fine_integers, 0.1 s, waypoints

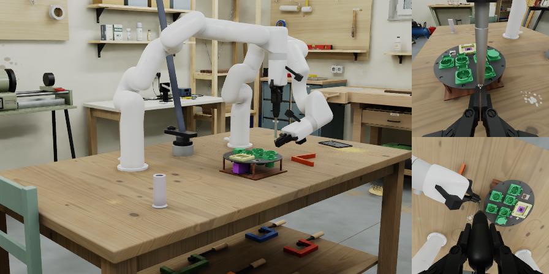R 438 128 292, 1 -1 -100, 26 -96 1, 31. L 446 152 102, -24 -90 -37, -97 25 0, 2. Camera 1681 -1496 498, -70 69 -18, 70 72 0
43824,12797,29214,31009,4139,197,3113,44584,15232,10233,12544,-16270,8479,186

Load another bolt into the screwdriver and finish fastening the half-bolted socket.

43985,12793,28693,30994,4271,196,0,44592,15291,10239,12573,-16313,8439,0
